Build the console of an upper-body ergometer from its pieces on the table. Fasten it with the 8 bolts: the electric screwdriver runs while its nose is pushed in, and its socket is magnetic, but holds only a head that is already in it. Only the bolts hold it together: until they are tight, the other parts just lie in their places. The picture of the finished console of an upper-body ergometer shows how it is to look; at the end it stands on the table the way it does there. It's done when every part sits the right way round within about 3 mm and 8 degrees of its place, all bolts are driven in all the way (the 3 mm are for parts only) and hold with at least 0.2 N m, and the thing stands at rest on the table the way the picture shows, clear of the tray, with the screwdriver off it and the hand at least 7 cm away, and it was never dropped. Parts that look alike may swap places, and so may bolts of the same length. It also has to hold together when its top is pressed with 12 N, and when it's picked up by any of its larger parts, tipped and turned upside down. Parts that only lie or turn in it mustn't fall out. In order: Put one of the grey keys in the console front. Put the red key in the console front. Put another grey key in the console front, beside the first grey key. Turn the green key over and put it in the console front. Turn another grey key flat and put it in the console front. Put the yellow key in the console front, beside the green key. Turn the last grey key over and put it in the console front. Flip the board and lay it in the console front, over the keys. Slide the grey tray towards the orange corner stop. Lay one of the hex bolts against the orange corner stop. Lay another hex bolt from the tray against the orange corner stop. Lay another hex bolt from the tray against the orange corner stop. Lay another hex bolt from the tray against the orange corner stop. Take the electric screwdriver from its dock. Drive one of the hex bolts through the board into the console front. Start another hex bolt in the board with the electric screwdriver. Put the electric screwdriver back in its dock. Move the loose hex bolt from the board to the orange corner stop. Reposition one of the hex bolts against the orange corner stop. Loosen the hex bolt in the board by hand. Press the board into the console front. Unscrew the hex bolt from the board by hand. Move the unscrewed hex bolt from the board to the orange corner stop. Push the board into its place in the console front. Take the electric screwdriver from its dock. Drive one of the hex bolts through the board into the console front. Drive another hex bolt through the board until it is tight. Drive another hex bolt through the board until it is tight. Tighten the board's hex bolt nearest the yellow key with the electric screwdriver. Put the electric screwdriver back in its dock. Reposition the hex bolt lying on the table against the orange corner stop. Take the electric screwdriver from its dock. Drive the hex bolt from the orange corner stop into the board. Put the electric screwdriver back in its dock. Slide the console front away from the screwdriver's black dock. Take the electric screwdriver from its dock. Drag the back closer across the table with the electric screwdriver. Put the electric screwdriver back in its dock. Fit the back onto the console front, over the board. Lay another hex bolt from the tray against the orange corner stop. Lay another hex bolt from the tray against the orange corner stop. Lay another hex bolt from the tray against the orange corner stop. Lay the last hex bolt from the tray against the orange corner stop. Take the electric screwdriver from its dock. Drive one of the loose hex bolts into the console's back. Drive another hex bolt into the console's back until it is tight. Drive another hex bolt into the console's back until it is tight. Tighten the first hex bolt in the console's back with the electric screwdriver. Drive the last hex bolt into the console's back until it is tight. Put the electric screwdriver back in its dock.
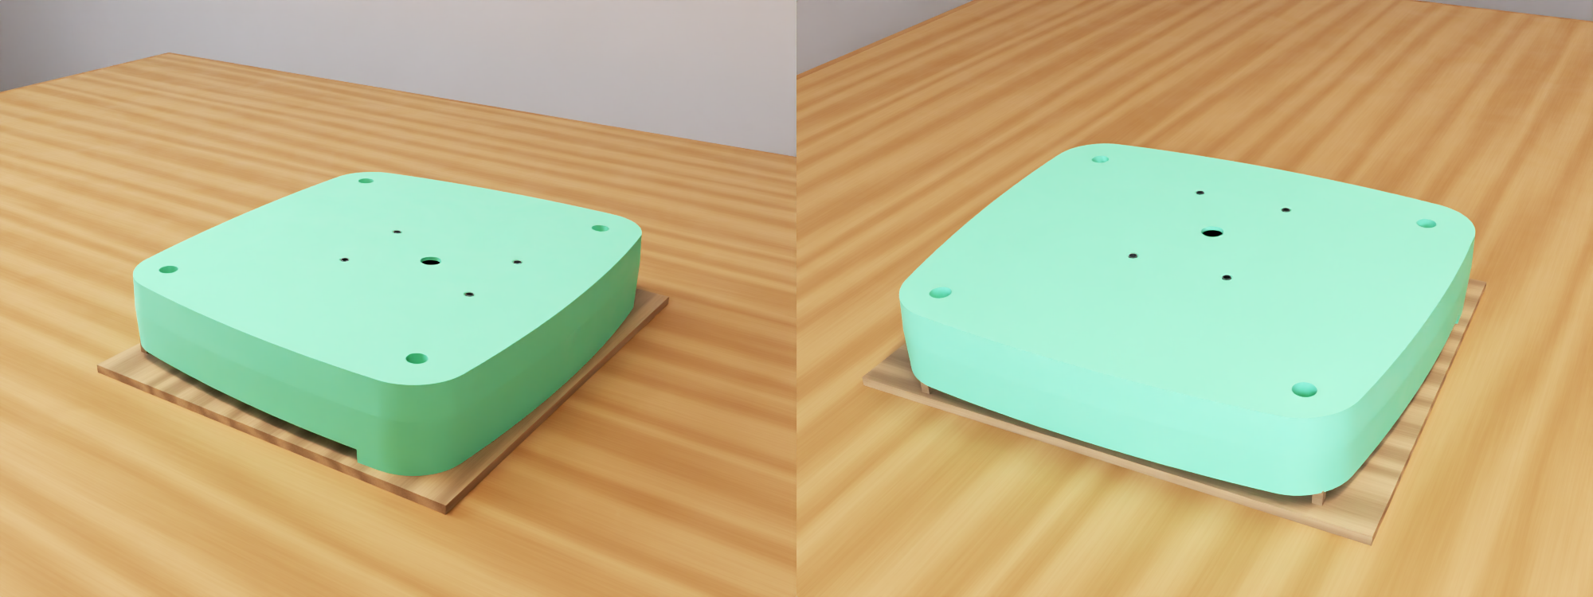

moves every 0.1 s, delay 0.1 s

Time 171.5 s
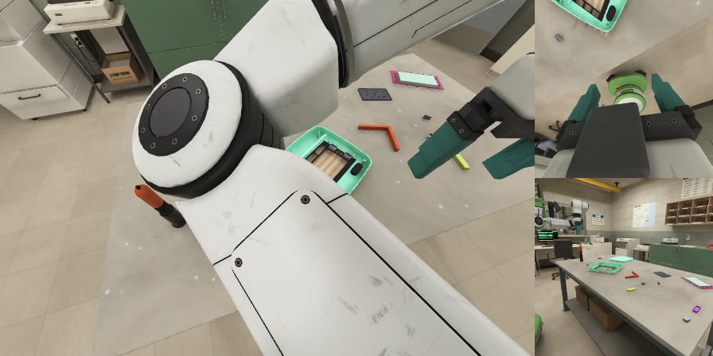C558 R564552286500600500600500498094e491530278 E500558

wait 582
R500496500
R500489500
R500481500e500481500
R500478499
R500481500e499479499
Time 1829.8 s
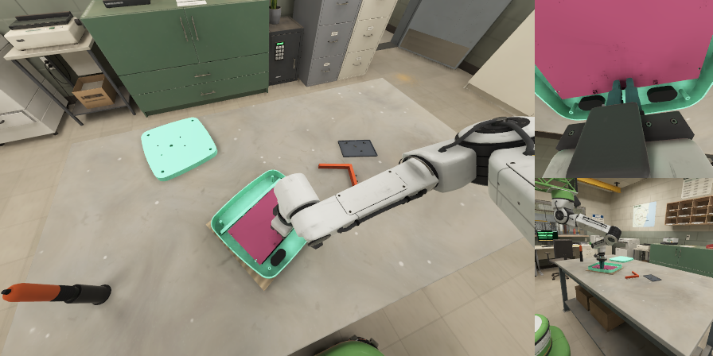C556 R512644298500600500568500573011e594558303 E480556

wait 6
R500498500500500500515
R500499500500500500507
hold
hold
hold
hold
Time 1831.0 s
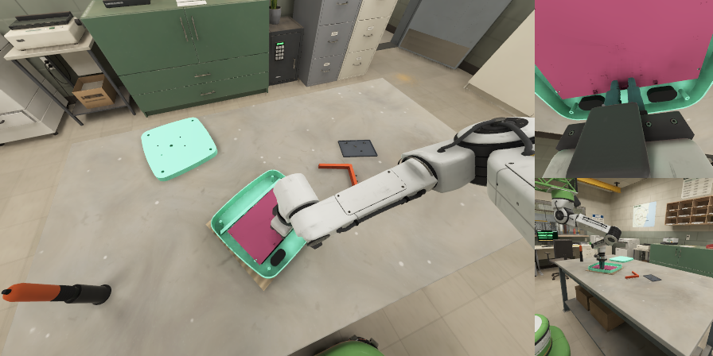C556 R512644298500600500568500573018e594558303 E480556

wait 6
R500499500500500500506
R500495500
R500490499
R500487499
R500487500
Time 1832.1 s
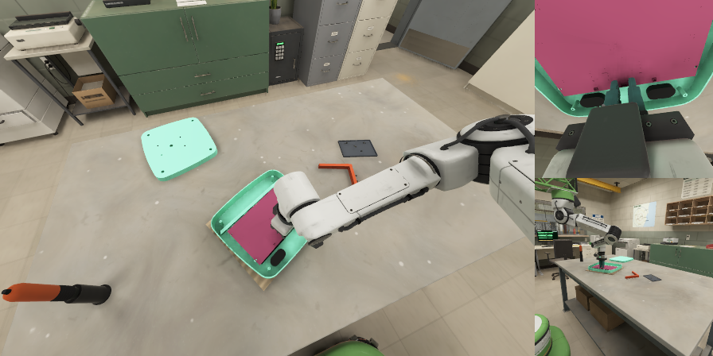C556 R512641297500600500568500573024e594556303 E480556

R500491500
hold
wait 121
R500499500500500500540
R499497499500505500540
R498494498500511500540
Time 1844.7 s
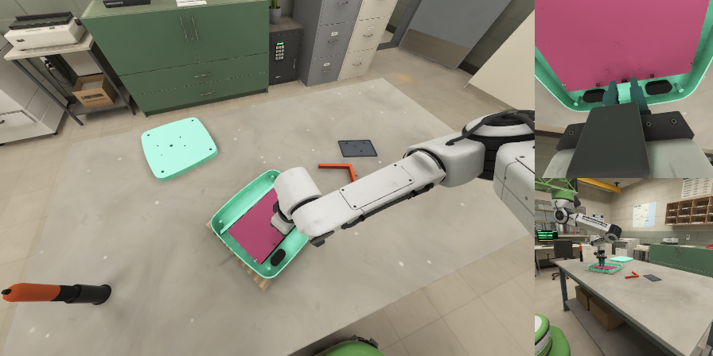C556 R512638297500600500569500573024e594555304 E480556

R497494497500519500540
R495497495500527501540e501515494
R494500494500532501540
R495501493500534500539
R496501492500534500500
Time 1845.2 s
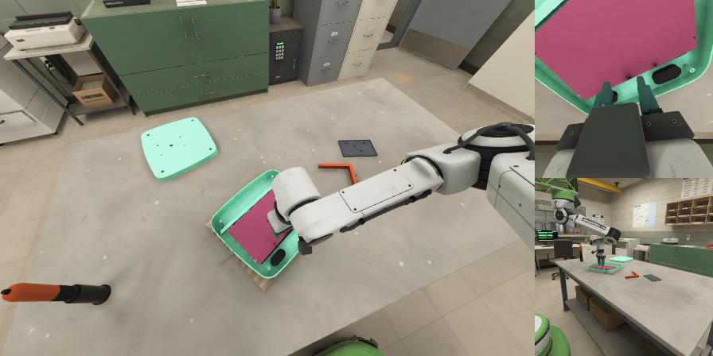C556 R510636296499600500590501543050e595561301 E480556

R496501492500534500500
R497501490500534500500e499523487
R498502488500534500500
R499501486500533500500
R499501484500533500500
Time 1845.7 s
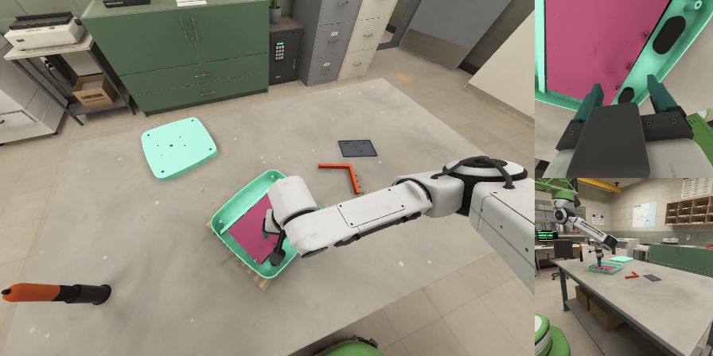C556 R509637290499600500597501476080e595577292 E480556

R500501484500533500500e498525481
R500501485500531500500
R500500488500525500500
R500501491500518500500
R501501495500510500500
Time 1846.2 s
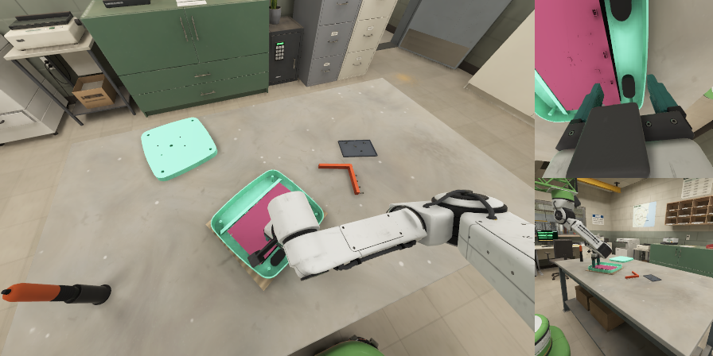C556 R509638283499600500574501433080e594587284 E480556

R501500498500504500500
hold
hold
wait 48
R500501499500500500503
R500506499500500499500
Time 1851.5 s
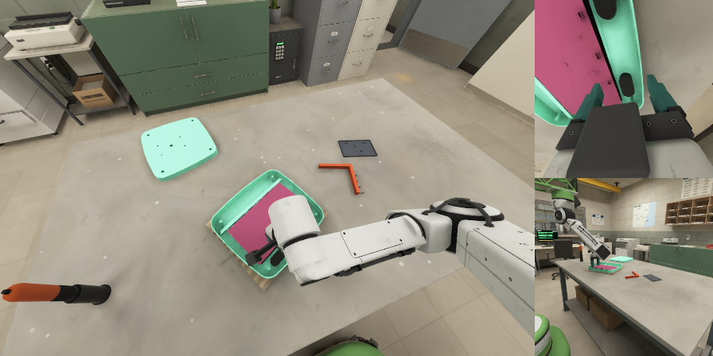C556 R509638282499600500568501427080e594589282 E480556

R500511499
R500512499
R500510499500500500495
hold
hold
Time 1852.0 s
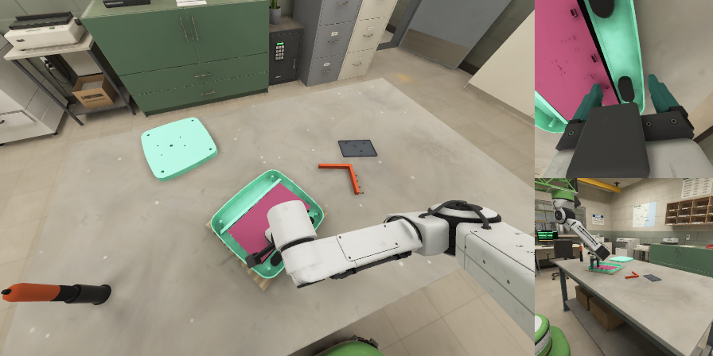C556 R509643282500600500568500427083e594591281 E480556

R500500500500500500505
hold
hold
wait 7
R500501500
R501502500
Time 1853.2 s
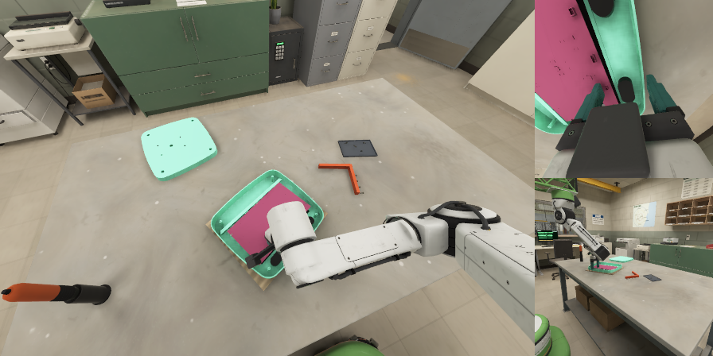C556 R509643282500600500568500427078e594591281 E480556

R501503500
R500504501
R500500500
hold
hold
hold
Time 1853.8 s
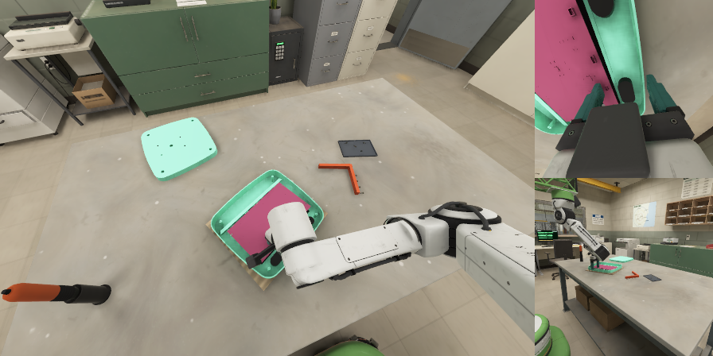C556 R509643282500600500568500427078e594591280 E480556

hold
hold
hold
R501499500
hold
hold
R500499500
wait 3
R500500500500500500488
hold
hold
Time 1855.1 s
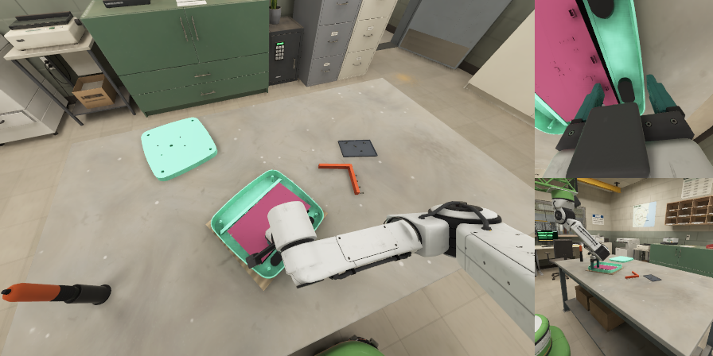C556 R509643282500600500568500427074e594591281 E480556

hold
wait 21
R500499500499500500495
hold
R500499500500500500500
R500499500500500500505
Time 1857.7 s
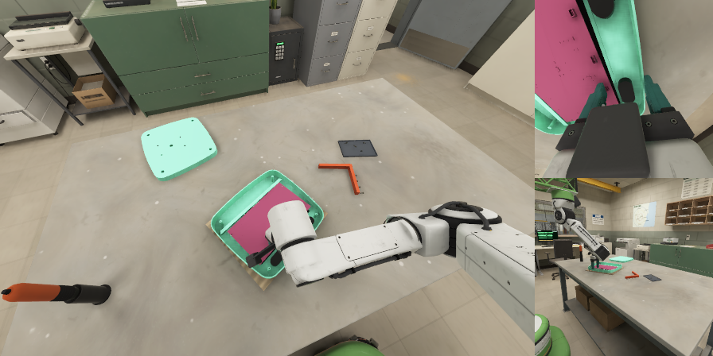C556 R509643282500600500568500427068e594591280 E480556

hold
hold
hold
hold
hold
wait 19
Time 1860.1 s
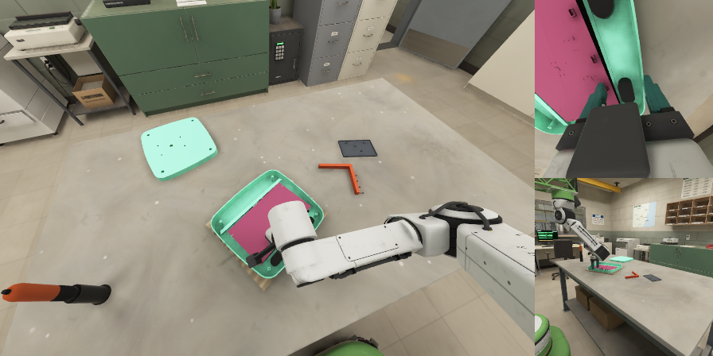C556 R509643282500600500568500427067e594591280 E480556

hold
R500500500500500500490
hold
hold
hold
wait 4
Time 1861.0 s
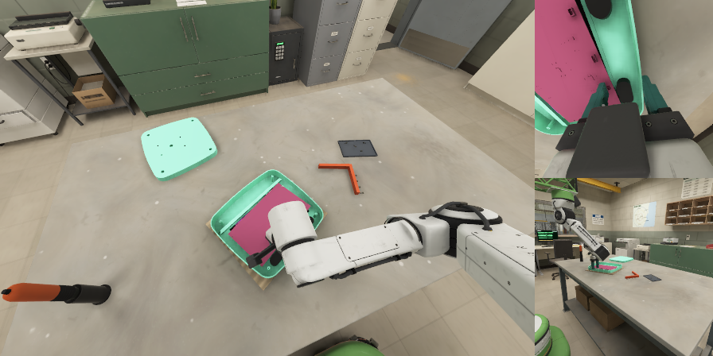C556 R509643282500600499568500427061e594591280 E480556

R499500501500500500509
hold
hold
hold
hold
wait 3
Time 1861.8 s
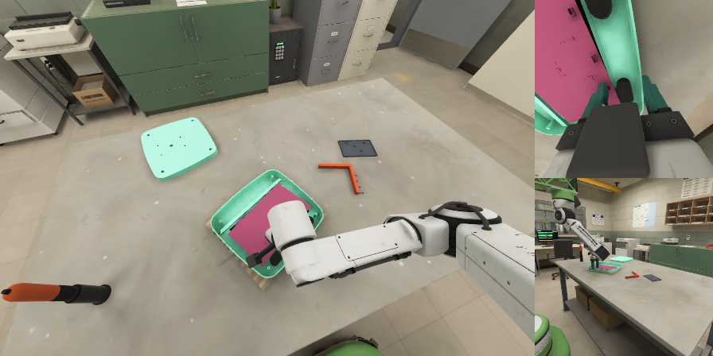C556 R509643282500600499568499427062e594591280 E480556

hold
hold
hold
hold
hold
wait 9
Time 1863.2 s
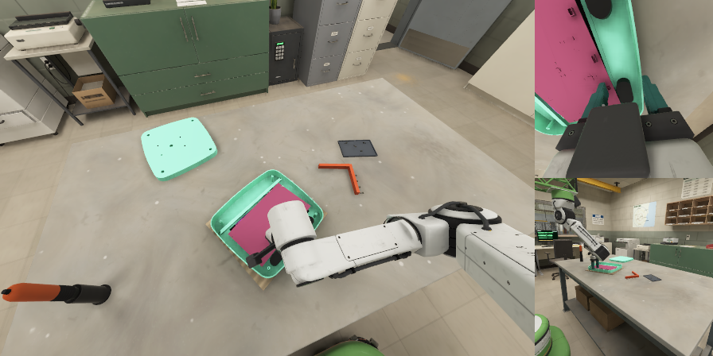C556 R509643282500600499568499427062e594591280 E480556

hold
hold
hold
hold
hold
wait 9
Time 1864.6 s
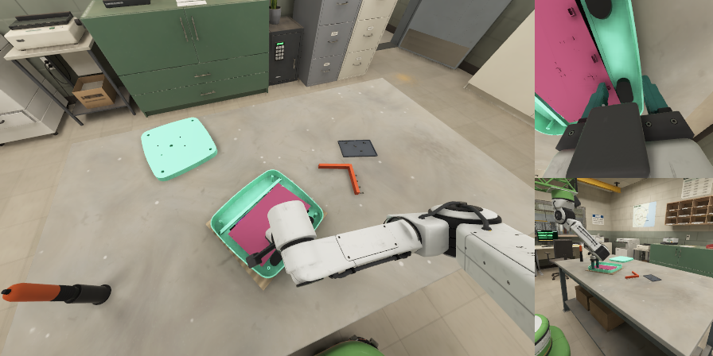C556 R509643282500600499568499427062e594591280 E480556

hold
hold
hold
hold
hold
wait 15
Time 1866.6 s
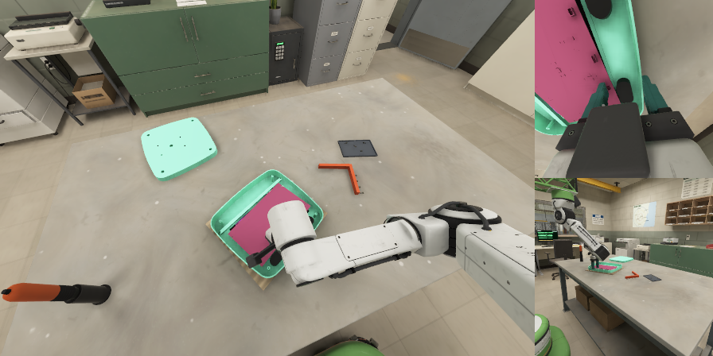C556 R509643282500600499568499427062e594591280 E480556

hold
hold
hold
hold
hold
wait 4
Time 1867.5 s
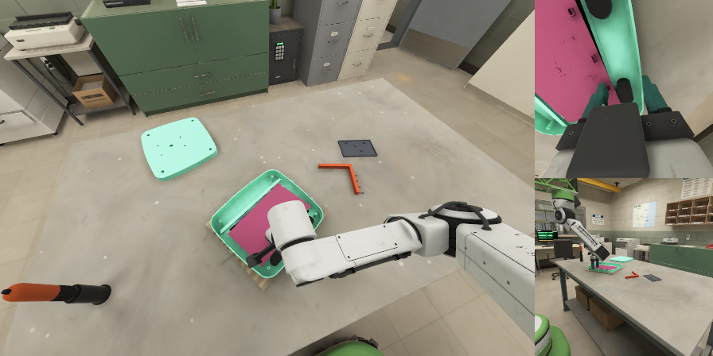C556 R509643282500600499568499427062e594591280 E480556

hold
hold
hold
hold
hold
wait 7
